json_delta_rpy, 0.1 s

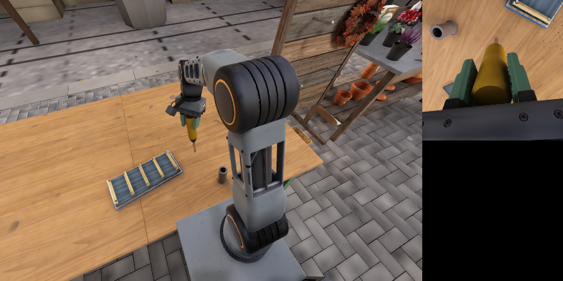R 453 37 294, -20 18 -96, 69 72 -1, 36. Base. Camera 9 138 774, 56 -23 -79, -38 -92 0

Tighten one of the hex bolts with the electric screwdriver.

{"arm": {"position": {"x": 16.1, "y": 17.2, "z": -3.1}, "grip": 0.28}}
